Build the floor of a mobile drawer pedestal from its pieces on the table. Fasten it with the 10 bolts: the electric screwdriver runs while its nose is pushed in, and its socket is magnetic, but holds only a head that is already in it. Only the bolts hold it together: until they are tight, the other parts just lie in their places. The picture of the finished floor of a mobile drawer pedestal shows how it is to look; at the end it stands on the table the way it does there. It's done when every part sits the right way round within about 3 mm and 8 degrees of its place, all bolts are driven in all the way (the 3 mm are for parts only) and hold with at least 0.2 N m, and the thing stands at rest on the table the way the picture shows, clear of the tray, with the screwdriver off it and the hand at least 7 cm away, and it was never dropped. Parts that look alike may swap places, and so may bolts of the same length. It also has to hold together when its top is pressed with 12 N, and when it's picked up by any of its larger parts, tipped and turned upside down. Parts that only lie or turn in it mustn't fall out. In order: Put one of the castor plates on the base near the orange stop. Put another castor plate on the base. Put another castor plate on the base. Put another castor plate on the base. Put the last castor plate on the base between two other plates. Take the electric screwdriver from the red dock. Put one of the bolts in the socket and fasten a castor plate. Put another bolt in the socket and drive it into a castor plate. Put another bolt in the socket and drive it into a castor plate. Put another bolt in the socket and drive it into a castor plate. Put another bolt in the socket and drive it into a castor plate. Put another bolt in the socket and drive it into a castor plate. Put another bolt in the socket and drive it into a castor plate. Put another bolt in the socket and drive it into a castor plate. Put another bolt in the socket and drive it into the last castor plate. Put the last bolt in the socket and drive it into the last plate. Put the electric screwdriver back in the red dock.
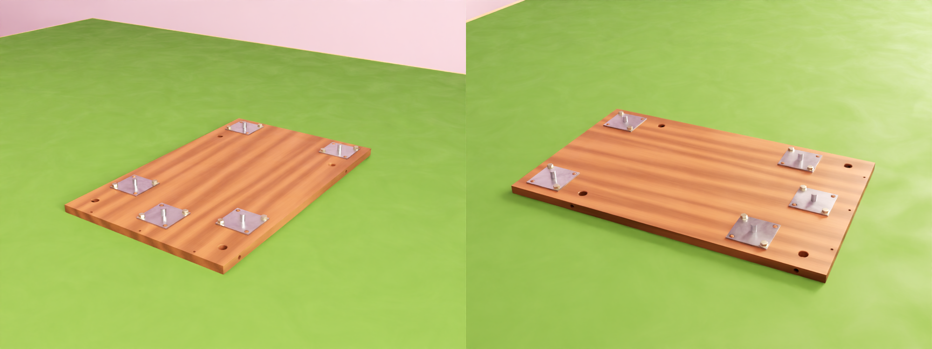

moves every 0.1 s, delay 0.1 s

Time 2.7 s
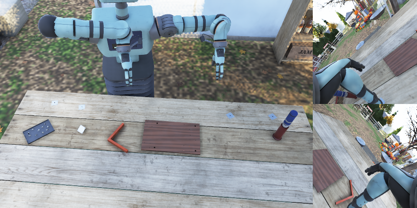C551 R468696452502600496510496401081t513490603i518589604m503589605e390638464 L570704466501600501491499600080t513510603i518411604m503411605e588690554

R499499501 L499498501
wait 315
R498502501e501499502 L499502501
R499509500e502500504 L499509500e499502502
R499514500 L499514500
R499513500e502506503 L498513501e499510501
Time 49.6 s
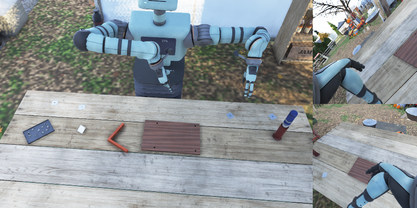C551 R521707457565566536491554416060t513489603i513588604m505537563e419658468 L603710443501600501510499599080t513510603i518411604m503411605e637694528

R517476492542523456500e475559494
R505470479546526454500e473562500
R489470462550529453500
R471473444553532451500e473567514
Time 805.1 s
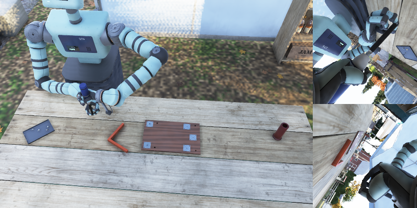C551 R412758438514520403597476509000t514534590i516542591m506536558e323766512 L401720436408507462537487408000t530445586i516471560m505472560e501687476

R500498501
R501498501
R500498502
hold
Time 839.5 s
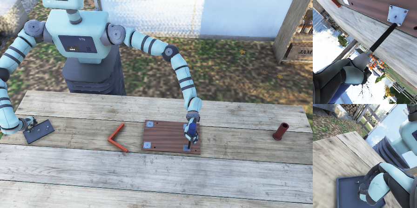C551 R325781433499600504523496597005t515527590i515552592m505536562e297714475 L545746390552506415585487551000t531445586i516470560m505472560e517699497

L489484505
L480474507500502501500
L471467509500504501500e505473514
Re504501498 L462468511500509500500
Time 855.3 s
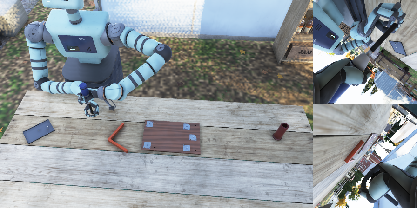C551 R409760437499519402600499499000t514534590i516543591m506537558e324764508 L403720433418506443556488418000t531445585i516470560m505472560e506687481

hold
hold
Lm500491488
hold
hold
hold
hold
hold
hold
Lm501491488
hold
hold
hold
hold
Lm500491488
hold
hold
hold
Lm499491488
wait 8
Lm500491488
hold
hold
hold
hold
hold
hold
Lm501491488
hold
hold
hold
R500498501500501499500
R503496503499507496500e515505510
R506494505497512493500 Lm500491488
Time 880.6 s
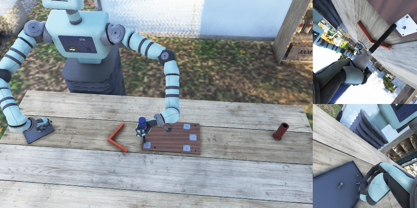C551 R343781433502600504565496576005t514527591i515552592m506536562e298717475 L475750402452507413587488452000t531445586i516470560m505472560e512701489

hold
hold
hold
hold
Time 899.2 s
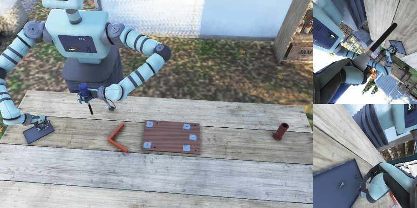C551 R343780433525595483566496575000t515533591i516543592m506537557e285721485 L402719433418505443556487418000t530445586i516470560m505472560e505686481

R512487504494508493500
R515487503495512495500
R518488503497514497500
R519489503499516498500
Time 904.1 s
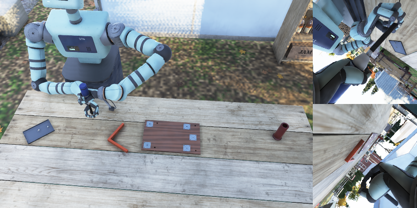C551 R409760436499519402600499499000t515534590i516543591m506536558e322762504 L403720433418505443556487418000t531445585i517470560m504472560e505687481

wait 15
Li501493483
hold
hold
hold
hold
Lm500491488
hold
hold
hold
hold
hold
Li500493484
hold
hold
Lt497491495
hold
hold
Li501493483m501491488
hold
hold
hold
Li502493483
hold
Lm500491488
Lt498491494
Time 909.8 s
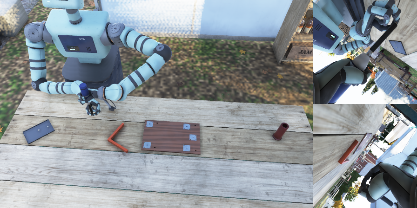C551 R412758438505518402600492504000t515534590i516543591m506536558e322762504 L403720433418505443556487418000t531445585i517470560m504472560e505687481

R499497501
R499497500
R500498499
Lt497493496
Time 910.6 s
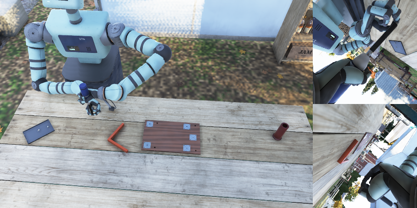C551 R412757437505518402600492504000t515534590i516543591m506536558e323762504 L403720433418505443556487418000t530445586i516470560m504472560e505687481

hold
R498498501 Lm501491488
R497498501
hold
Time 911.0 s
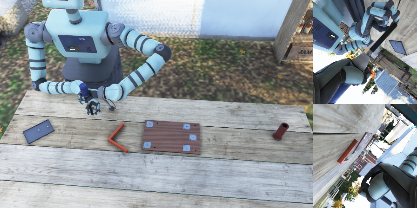C551 R411757438505518402600492504000t515534590i516543591m506536558e322762504 L403720433418505443556487418000t530445586i516470560m505472560e505686481

R498498500
R499498499
R500498499 Lm500491488
Li501493483
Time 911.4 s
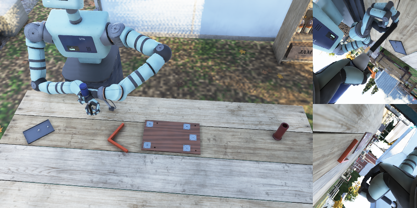C551 R411757437505518402600492504000t515534590i516543591m506536558e322761504 L402720433418505443556487418000t530445586i516470560m505472560e505687481

Lm499491488
R500497502
hold
R499497502
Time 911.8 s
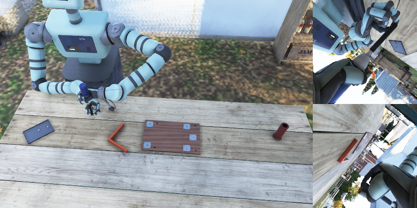C551 R412757437505518402600492504000t515534590i516543591m506536558e322761504 L402719433418505443556487418000t530445586i516470560m504472560e505687481

hold
R499499501
R500502501 L499498502500500499500
R500504501
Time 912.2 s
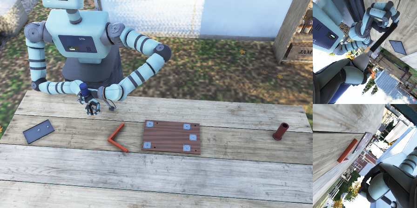C551 R412757437505518402600492504000t515534590i516543591m506536558e322761504 L403720433418505443556487418000t530445586i516470560m504472560e505686481

R499504501
R495504499 Lt498493495
R492505496t500501499i500499500 L499498501
R493503497
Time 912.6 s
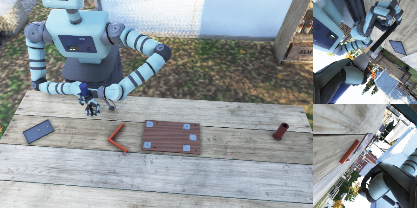C551 R411759437505518402600492504000t515534590i516542591m506536558e322762505 L403720433418505443556487418000t530445585i516470560m504472560e505686481

hold
hold
hold
Lm501491488
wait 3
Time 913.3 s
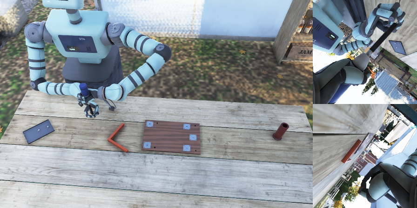C551 R409760436505518402600492504000t515534590i516542591m506536558e320762505 L403720433418505443556487418000t530445585i516470560m505472560e505686481

hold
Lm500491488
hold
hold
hold
Lm499491488
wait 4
Lt498492496
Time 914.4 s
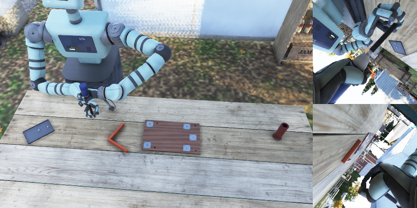C551 R409760436505518402600492504000t515534590i516542591m506536558e320762505 L403720433418505443556487418000t530445585i516470560m504472560e505686481

hold
hold
hold
Lt498492494m500491488
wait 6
Lm501491488
hold
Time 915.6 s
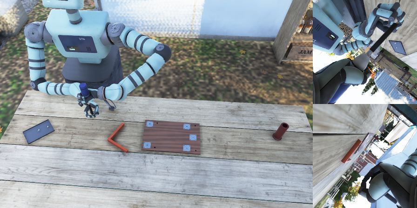C551 R409760436505518402600492504000t515534590i516542591m506536558e320762505 L403720433418505443556487418000t531445585i516470560m505472560e505686481

hold
hold
hold
Li502493484m500491488
hold
hold
Lm499491488
Lt498492495
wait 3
Li501493484
hold
hold
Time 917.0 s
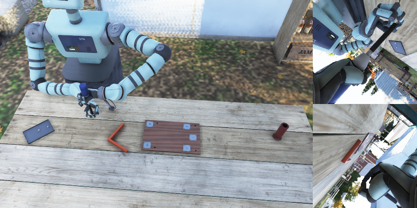C551 R409760436505518402600492504000t515534590i516542591m506536558e320762505 L403720433418505443556487418000t531445585i517470560m504472560e505686481

hold
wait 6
Lm500491488
R496500503500500501500m499500501 L501497500
R491503507500500502500t500498500i500504500m499500502 L505495498e500495501
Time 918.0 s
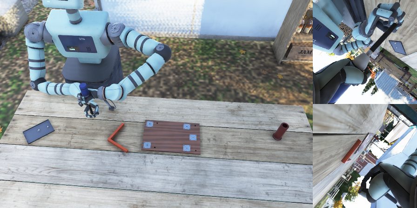C551 R409760436505518402600492504000t515534590i516542591m506536558e320762505 L403720433418505443556487418000t531445585i517470560m504472560e505686481

R482507513502500504500t500494500i499508500e482499504 L513494496t497492495i501493483
R472512519505500505500t500493501i499509501m500500502 L522495493501499500500
R468512517511500504500m500500502 L529496489501497500500
R470506509518500502500 L534496487500495500500
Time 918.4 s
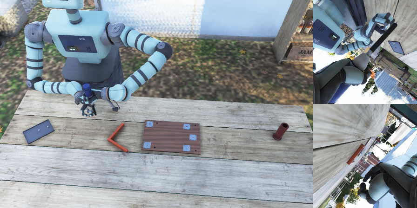C551 R402764441504522403600497504000t515529590i516549591m505536560e312762508 L409718430418505442557488419000t531445585i517470560m505472560e507685484

R474503503525501500500t500499500m500500502 L536497486500493500500e508495513
R477500498530501500500e481475475 L534498485500491499500
R479498497531504499500 L533499486500490499500
R481498496531509498500 L534501486500490500500
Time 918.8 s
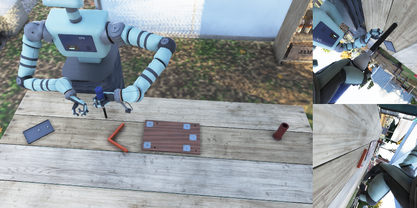C551 R390767444504555416600497502005t515527591i515551592m505536562e302754503 L425717423425505434565487425000t530445585i516470560m505472560e511683490

R483495495529513496500 L534501486500490500500e505497510
R485497496527518496500e504491486 L530507488500490499500
R484498497523522496500 L529510489500489499500e503503504
R483499496519524495500e507506494 L531514486501489500500
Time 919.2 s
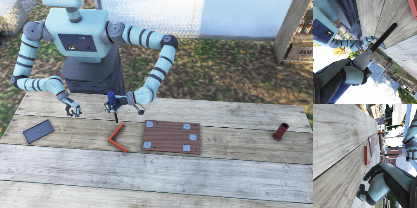C551 R383768444495585448598494481005t515527591i515552592m505536563e301748496 L440720416436505424575487436000t530445585i516470560m505472560e514683495

R482497496512527496500 L532511486500490500500e501503502
R481502497506530498500e510513506 L532514488500490499500
R480500498502532499500 L532510490500489499500e501504501
R478504498500533500500e516520508 L531513489501489500500
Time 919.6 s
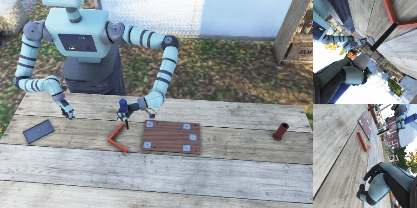C551 R375768444484594471581496442005t515527591i515552592m505536563e304750497 L455726409448505415585487448000t530445585i516470560m505472560e516685497

R478501497499533500500 L532510488500490500500m501491488e500505498
R478504496499533500500 L532517489500490499500
R478500496500533500500 L531512488500491499500
R477501498500532497500 L529513489501494500500
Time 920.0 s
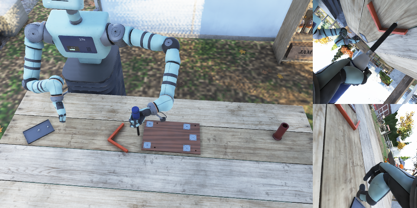C551 R367770443474595483543496410005t515527591i515552592m505536563e312759502 L471733403462505408591487462000t530445585i516470560m505472560e516688497

R473502499500528493500e512508515 L524512491500496500500m500491488
R468505499501522488500 L518512493
R464512500501515484500 L512513495501499499500
R462519501500507483500 L506513497
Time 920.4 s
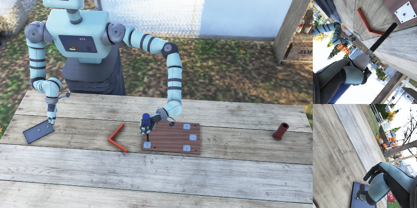C551 R357772442481598496502496400005t515527591i515552592m505536563e318764509 L483740398467504406594488467000t530445585i517470560m505472560e515694494

R469519501499502487500e459496521 L502510499m499491488
R481515502499500492500 L501505501t498492495
R491509502499500496500 L500502501
R497503501
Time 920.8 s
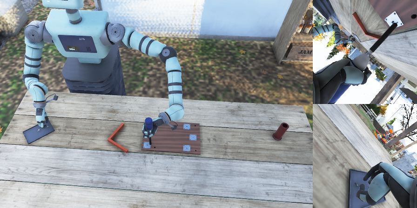C551 R345780442501600496494496400005t515527591i515552592m505536563e303763519 L485745397468505406594487467000t530445585i516470560m504472560e513698491

hold
hold
hold
hold
hold
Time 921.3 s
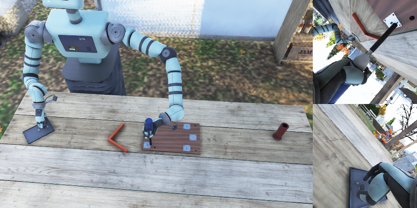C551 R344782442502600496494496400005t515527591i515552592m505536563e302763520 L485746396468505405594487467000t531445585i516470560m504472560e513698491

hold
Lm500491488
hold
hold
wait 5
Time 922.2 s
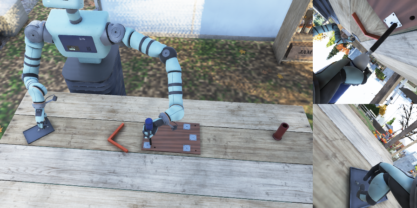C551 R344782442502600496494496400005t515527591i515552592m505536563e302763520 L485746396468505405594487468000t531445585i516470560m504472560e513698491

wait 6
Li501493484m501491488
hold
hold
hold
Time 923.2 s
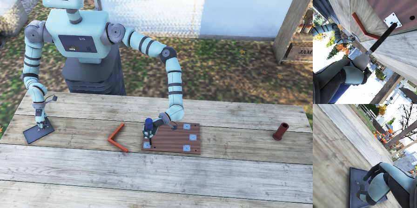C551 R344782442502600496494496400005t515527591i515552592m505536563e302763520 L485746396468505405594487468000t531445585i516470560m505472560e513698491

Lm500491488
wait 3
Lm499491488
hold
hold
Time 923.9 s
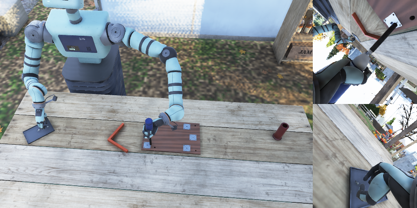C551 R344782442502600496494496400005t515527591i515552592m505536563e302763520 L485746396468505405594487468000t531445585i516470560m505472560e513698491

L497498498
L495500494
L495500494
L497499497
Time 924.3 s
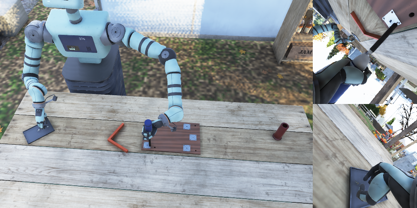C551 R344782442502600496494496400005t515527591i515552592m505536563e302763520 L484746394468505405594487467000t531445585i516470560m504472560e512699490

L498499500
L499499501
L499499502
L499499502
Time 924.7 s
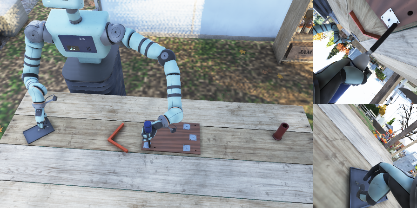C551 R345782442502600496494496400005t515527591i515552592m505536563e302763520 L483747394468505405594487467000t531445585i516470560m504472560e511700489

L499500502m500491488
hold
hold
L499498501
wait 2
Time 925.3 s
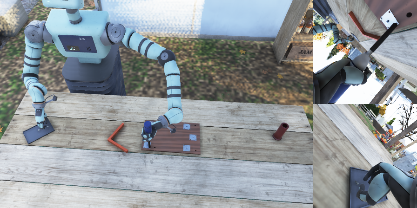C551 R344782442502600496494496400005t515527591i515552592m505536563e302763520 L483748394468505405594487467000t531445585i516470560m504472560e511701488

hold
L499497502
hold
Lm501491488
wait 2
L499498501
L498499502
L498500502m500491488
L499501502
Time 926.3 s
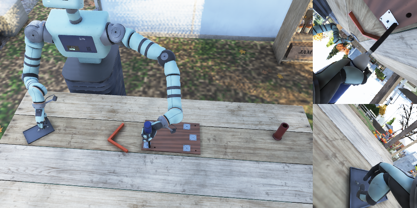C551 R344782442502600496494496400005t515527591i515552592m505536563e302763520 L483748394468505405594487467000t531445585i516470560m505472560e511701488

L500502502
R500499501 L500502501
Lm500491488
L499501501
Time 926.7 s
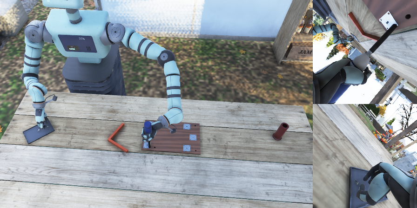C551 R344782443502600496494496400005t515527591i515552592m505536563e302763520 L483749394468506405594487467000t531445585i516470560m505472560e511701488

hold
L500501502
Lm499491488
L499501502
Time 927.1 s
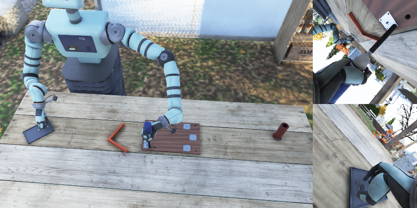C551 R345782443502600496494496400005t515527591i515552592m505536563e302763520 L483749394468506405594487467000t531445585i516470560m505472560e511701488

hold
L499501501
L499502501m500491488
hold
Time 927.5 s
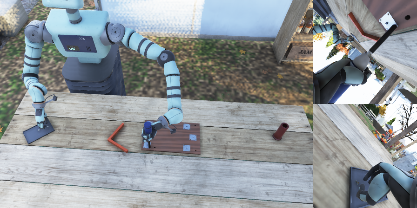C551 R344782443502600496494496400005t515527591i515552592m505536563e302763520 L483749394468506405594487468000t530445585i516470560m504472560e511702488

hold
Lm501491488
hold
hold
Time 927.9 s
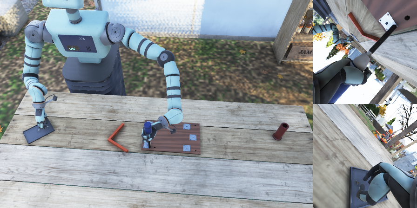C551 R344782443502600496494496400005t515527591i515552592m505536563e302763520 L483749394468506405594487467000t530445585i516470560m504472560e511702488

hold
hold
hold
hold
